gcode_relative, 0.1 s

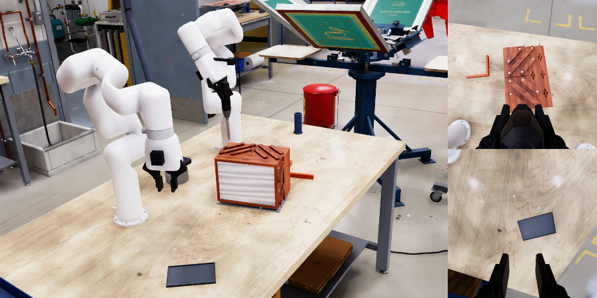R 399 -450 290, 0 0 -100, 91 41 0, 34. L 272 25 422, 50 9 -86, 16 -99 -1, 32. Camera 1299 -1315 907, -57 73 -39, 80 59 -7

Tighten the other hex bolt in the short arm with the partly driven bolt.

T1 G91 G1 X-0.1 Y-0.1 Z0.0
T2 G91 G1 X-0.8 Y-2.0 Z0.3 A0.0 B0.0 C0.0 S0.0
